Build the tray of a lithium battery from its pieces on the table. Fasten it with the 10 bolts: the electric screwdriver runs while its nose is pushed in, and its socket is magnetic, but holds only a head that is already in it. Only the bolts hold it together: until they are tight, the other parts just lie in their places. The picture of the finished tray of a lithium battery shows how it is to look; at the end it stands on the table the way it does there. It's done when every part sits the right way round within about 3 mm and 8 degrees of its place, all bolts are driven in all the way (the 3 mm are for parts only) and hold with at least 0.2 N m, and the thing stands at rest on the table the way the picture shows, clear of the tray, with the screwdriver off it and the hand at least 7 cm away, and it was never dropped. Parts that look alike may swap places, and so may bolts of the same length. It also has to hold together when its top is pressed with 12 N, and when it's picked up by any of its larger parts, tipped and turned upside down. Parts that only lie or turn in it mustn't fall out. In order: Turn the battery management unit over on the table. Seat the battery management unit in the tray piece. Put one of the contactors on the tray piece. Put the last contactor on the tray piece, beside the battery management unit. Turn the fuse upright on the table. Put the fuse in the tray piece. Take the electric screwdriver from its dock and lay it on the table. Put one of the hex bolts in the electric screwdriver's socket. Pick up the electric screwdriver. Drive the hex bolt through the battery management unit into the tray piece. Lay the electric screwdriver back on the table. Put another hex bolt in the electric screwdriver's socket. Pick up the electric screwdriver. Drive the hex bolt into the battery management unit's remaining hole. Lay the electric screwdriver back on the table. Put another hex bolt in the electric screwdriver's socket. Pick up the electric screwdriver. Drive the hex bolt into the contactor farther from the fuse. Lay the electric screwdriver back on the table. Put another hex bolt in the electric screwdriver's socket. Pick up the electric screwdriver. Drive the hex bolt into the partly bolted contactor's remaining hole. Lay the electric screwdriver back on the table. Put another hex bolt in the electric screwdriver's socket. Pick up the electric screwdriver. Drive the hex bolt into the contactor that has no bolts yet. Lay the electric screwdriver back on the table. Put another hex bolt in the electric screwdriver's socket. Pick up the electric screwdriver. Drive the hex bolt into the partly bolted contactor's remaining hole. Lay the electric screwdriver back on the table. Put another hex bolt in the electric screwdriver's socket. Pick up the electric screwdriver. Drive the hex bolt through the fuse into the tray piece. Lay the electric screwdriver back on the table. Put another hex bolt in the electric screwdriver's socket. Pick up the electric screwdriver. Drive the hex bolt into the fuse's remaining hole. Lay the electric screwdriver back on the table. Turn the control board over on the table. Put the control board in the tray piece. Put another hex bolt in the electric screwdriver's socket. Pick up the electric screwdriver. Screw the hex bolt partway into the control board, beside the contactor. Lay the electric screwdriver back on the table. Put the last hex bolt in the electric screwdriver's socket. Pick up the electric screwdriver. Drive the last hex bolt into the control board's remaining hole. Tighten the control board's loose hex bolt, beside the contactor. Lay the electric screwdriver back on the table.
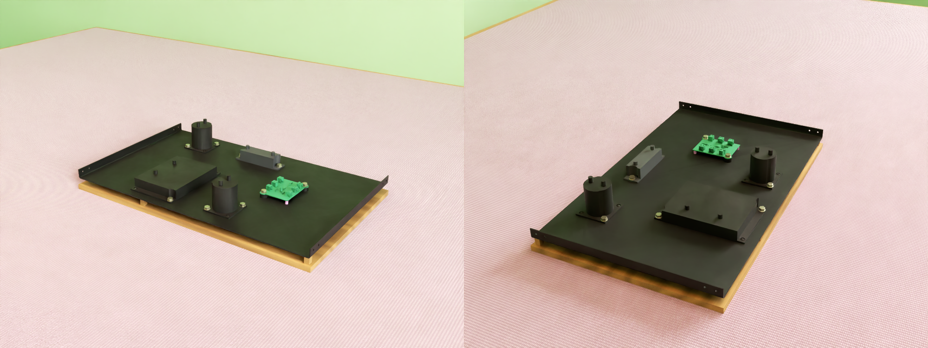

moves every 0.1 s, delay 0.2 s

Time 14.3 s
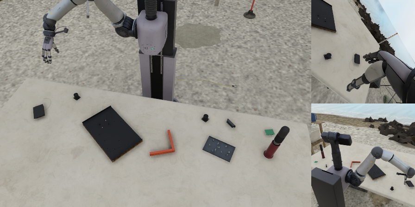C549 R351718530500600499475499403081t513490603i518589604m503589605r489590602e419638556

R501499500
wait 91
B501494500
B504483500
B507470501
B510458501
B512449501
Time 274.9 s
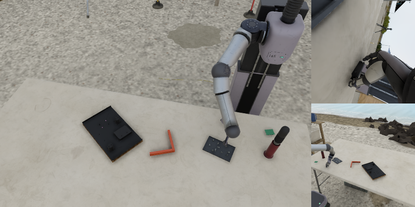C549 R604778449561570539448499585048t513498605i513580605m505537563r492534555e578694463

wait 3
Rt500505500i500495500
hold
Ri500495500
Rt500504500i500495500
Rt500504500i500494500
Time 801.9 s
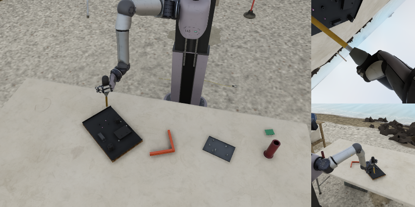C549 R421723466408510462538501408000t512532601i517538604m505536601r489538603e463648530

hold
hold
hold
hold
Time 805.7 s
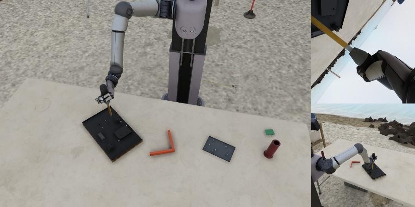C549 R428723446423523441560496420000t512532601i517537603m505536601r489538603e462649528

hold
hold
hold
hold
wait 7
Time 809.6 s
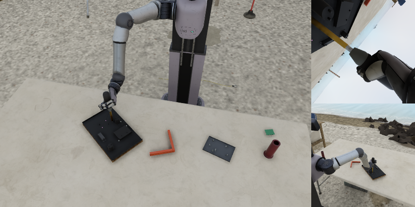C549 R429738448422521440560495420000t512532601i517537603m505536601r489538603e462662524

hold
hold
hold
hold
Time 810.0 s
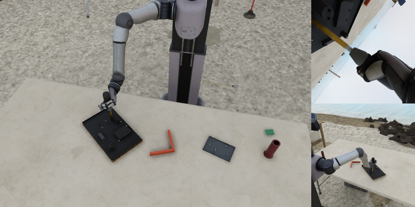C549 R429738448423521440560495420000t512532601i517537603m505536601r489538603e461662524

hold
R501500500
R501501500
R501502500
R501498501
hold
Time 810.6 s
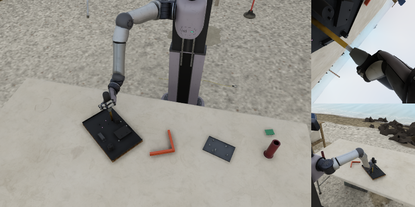C549 R429738448422521440560495420000t512532601i517537603m505536601r489538603e462662524

hold
hold
hold
hold
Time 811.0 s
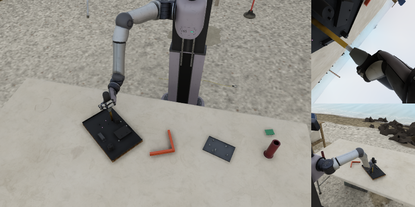C549 R428738448423521441560495420000t512532601i517537603m505536601r489538603e462662524

hold
hold
hold
hold
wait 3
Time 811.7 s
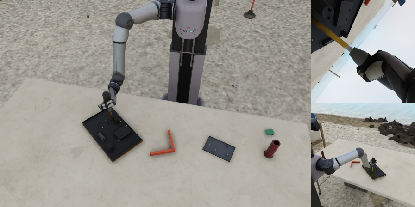C549 R428738448422521440560495420000t512532601i517537603m505536601r489538603e462662524

hold
hold
hold
hold
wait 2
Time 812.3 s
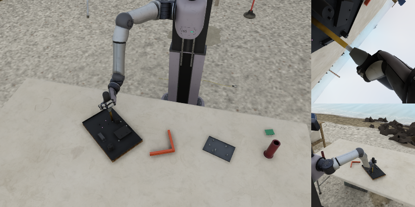C549 R428738448422521440560495420000t512532601i517537603m505536601r489538603e462662524

R502496501
R502495501
hold
R501496501
hold
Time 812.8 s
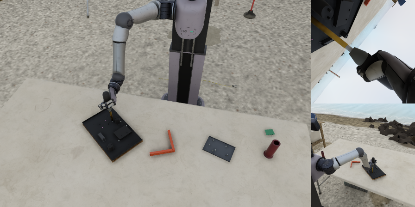C549 R429737448422521440560495420000t512532601i517537603m505536601r489538603e462661524

hold
hold
hold
hold
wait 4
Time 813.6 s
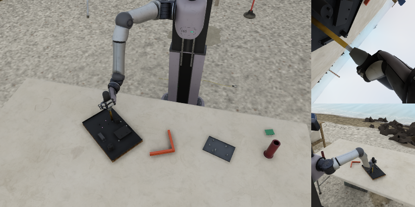C549 R429737448422521440560495420000t512532601i517537603m505536601r489538603e462661524

hold
hold
hold
hold
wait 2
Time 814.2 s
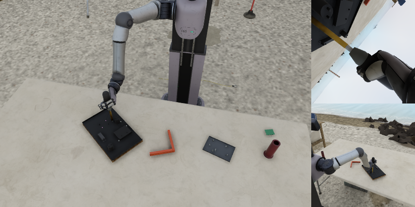C549 R429737448422521440560495420000t512532601i517537603m505536601r489538603e462661524

hold
hold
hold
hold
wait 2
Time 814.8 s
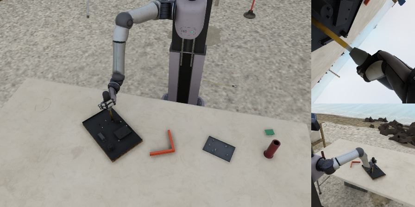C549 R429737448422521440560495420000t512532601i517537603m505536601r489538603e462661524

R502497500
R505497500
R507496500
R508496501
R507497501
hold
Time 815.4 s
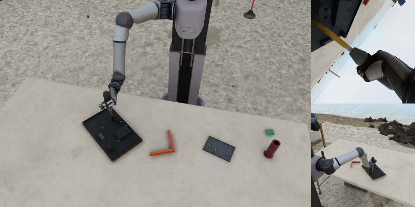C549 R430736448422521441560495420000t512532601i517537603m505536601r489538603e462660524

R503498501
hold
hold
hold
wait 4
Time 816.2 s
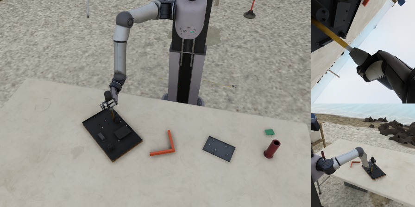C549 R431736448422521440560495420000t512532601i517537603m505536601r489538603e462660524

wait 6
R502499502
R502500502
R502501502
R501502502
hold
R501501501
hold
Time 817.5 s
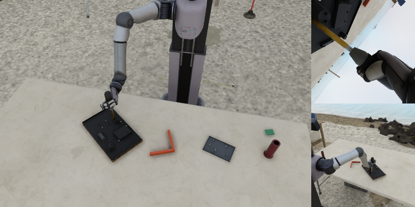C549 R431738448422521440560495420000t512532601i517537603m505536601r489538603e462661524

hold
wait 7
R502500501
R502502501
R502504501
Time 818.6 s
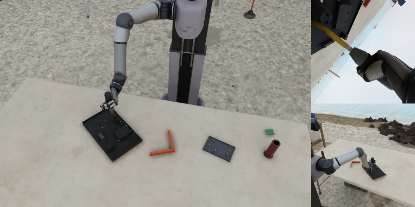C549 R431738448422521440560495420000t512532601i517537603m505536601r489538603e462662523

R501505501
R501506501
hold
R501503501
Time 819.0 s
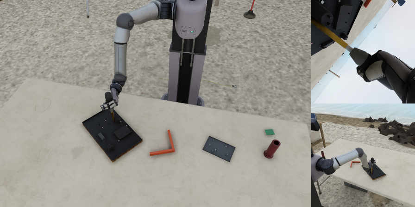C549 R431739448422521440560494420000t512532601i517537603m505536601r489538603e462663523

Ri497476483
R500503501
hold
hold
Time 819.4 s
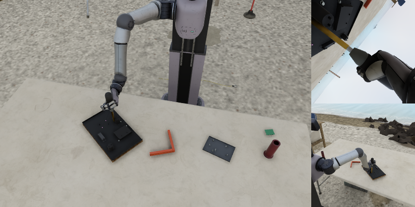C549 R431739448423521440560494420000t512532601i517537603m505536601r489538603e462663523

R501503501
hold
R501504501
Rt503517494
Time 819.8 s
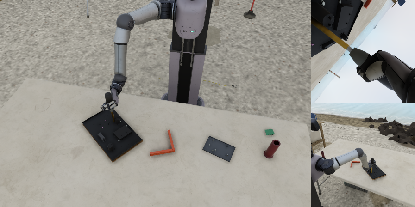C549 R431740448423521440560494420000t512532601i517537603m505536601r489538603e462663523

hold
hold
hold
hold
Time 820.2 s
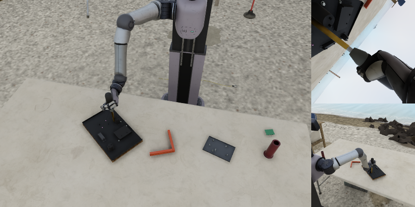C549 R431740448423521440560494420000t512532601i517537603m505536601r489538603e462663523

hold
R501504501
hold
hold
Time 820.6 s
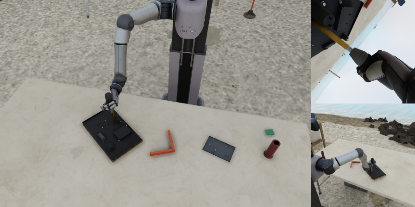C549 R431740448423522440560494420000t512532601i517537603m505536601r489538603e463664523

hold
hold
R500504502
hold
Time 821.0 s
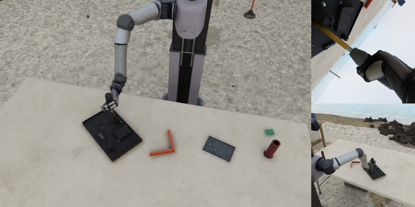C549 R431740448423521440560494420000t512532601i517537603m505536601r489538603e463664523

hold
hold
hold
R501504501
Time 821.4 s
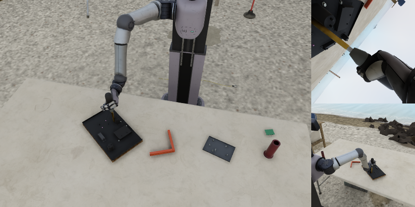C549 R431740448423521440560494420000t512532601i517537603m505536601r489538603e462664523

hold
R501504501
hold
hold
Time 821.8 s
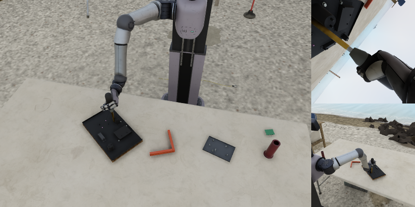C549 R431741448423521440560494420000t512532601i517537603m505536601r489538603e462664523

hold
R501504501
hold
hold
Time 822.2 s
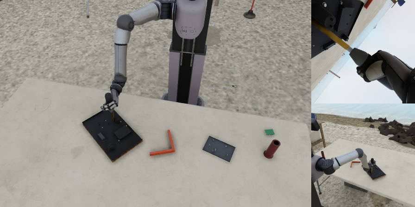C549 R431741448423521440560494420000t512532601i517537603m505536601r489538603e463664523

hold
hold
hold
hold
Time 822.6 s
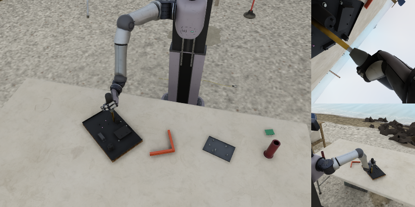C549 R431741448423522440560494420000t512532601i517537603m505536601r489538603e463664523

Re556506458
hold
hold
hold
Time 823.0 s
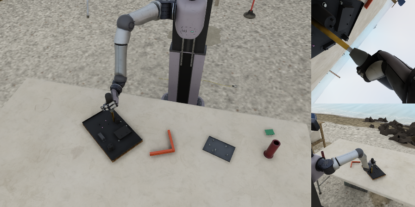C549 R431741448423522440560494420000t512532601i517537603m505536601r489538603e463664523

R500503501
R500499501
R500496501
R501493501
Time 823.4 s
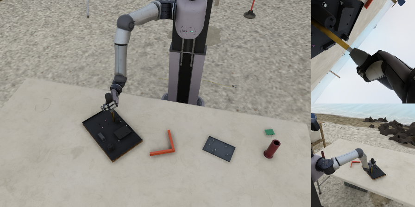C549 R431741448423522440560494420000t512532601i517537603m505536601r489538603e463664523

R501490500
R501485500
R501478500
R502475502
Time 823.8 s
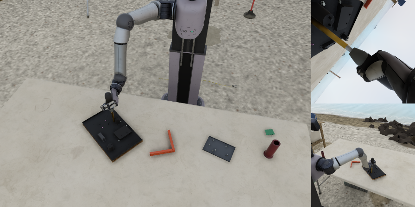C549 R431739448423521440560495420000t512532601i517537603m505536601r489538603e462661523

R502470502
R502465501
R503465501
R503475501
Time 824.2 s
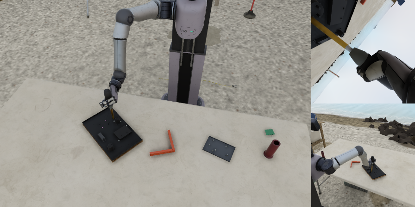C549 R431730448423521440560495420000t512532601i517537603m505536601r489538603e462653526

hold
hold
hold
hold
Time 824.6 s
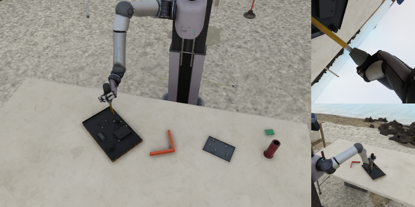C549 R431723448422521440560495420000t512532601i517537603m505536601r489538603e463649527

hold
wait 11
R503497501
R515494502503505496500
R530489504506510491500e512478500
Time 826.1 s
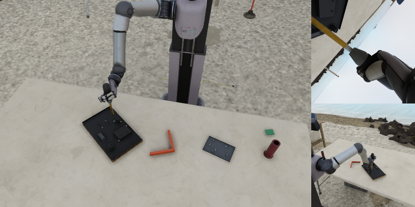C549 R431723448422521440560495420000t512532601i517537603m505536601r489538603e463649527

R545489504508514487500
R554491505510516485500
R558495505510518483500
R560497507509519482500e539476488
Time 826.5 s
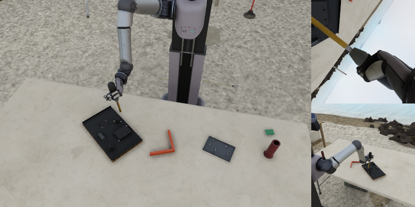C549 R443721449419535454547494412000t512532601i517537603m505536601r489538603e469640526

R561498509508519481500i497476483
R561498511507519481500
R560498513506519480500e532485495
R559498513505520480500
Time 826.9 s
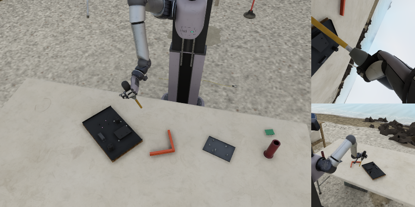C549 R464721452421556476525495403000t512532601i517537603m505536601r489538603e483632522

R558501511504520479500
R556504509502520478500
R552510506500522477500e510507491
R547516505499523475500
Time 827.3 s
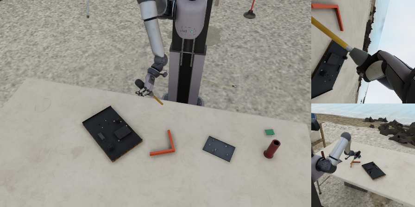C549 R481722457432573494504496400000t512532601i517537603m505536601r489538603e490629521

R541525505497525474500
R535533505495526473500
R532538505492527472500
R531540505490528472500
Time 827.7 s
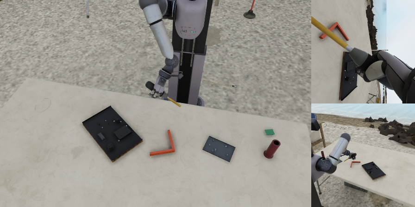C549 R499732459460591510471497404000t512532601i517537603m505536601r489538603e492635516

R531541505487527474500
R531542505486526476500
R528542506487523480500
R523542506488519484500
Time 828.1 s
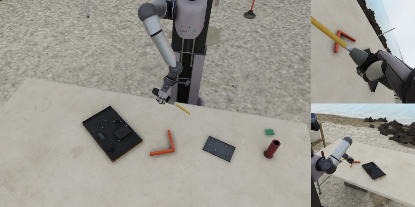C549 R511748461493600504441499419000t512532601i517537603m505536601r489538603e491647510

R516541505491513490500
R510540503494507494500
R505539503497503497500
R502537502
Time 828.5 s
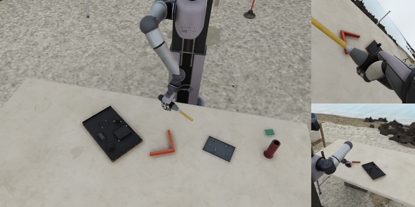C549 R518763462507599493428500431000t512532601i517537603m505536601r489538603e493660506

R501526502
R500513502
hold
hold
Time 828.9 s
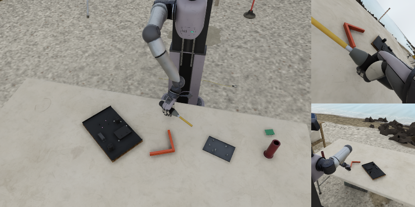C549 R518773462508599491427500432000t512532601i517537603m505536601r489538603e495669505

R501498501
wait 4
R501499501
R501501502
R501503502
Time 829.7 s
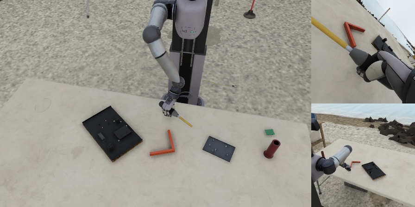C549 R518774462508599491427500432000t512532601i517537603m505536601r489538603e495669505

R501504502
R502504502
R502504502
R501504502
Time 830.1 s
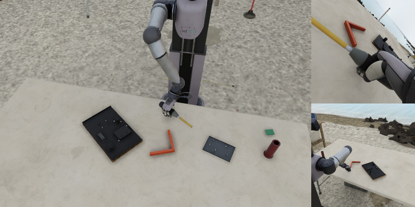C549 R518776462508599491427500432000t512532601i517537603m505536601r489538603e496671505

R500504501
R500504501
R501504501
R501504502
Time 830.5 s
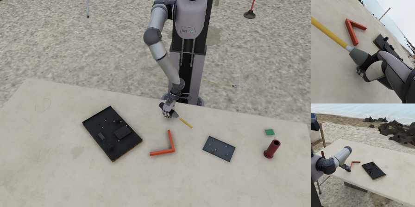C549 R518778463508599491427500432000t512532601i517537603m505536601r489538603e496672504

R501505502
R501505502r501499499
R501497502
R502497502t504518493r500501501
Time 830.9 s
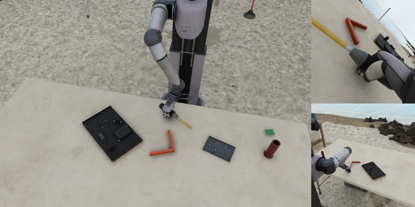C549 R518779462508599491427499432000t512532601i517537603m505536601r490537602e497674504

hold
Rt503517494i497475483
Ri497475482r500500499
Ri497476483r500499499
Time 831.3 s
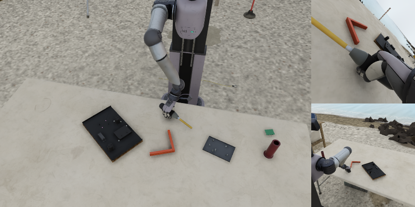C549 R518779463508599492427500432000t512532601i517537603m505536601r490537602e497673504

Rt503517494i497475483r500501500
R501499501t502511497i498483491r500501501
Rt501503499i500496498m500500499
Rt500499500i500500499m500501500r500501500
Rt499498500i500502500m500503501r500503500
Rt499498500i499501499m501503500r500504500
Rm501503500r500503500
